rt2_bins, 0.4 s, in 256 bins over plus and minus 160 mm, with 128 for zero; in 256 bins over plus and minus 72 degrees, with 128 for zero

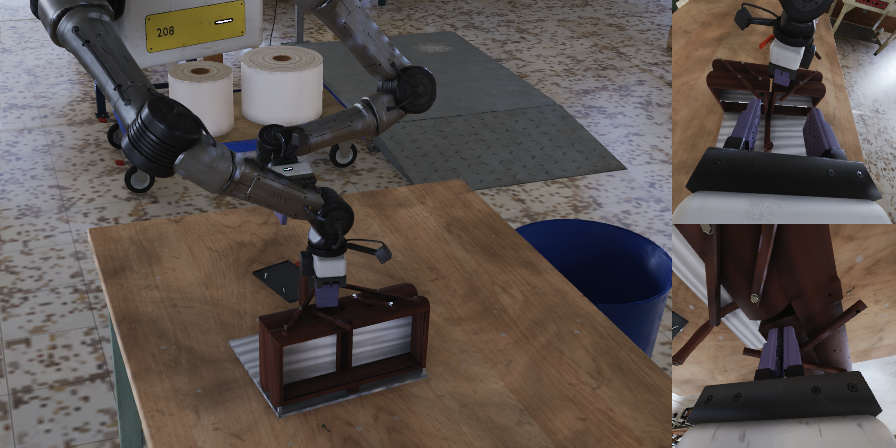R 468 38 178, 0 0 -100, 90 -43 0, 5. L 310 84 273, 90 -25 -36, -27 -96 0, 54. Base. Camera 1778 -906 1174, -71 52 -46, 58 81 2

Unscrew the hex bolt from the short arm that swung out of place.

0 128 128 128 128 128 128 255 128 128 128 128 128 128 108 128 128 128
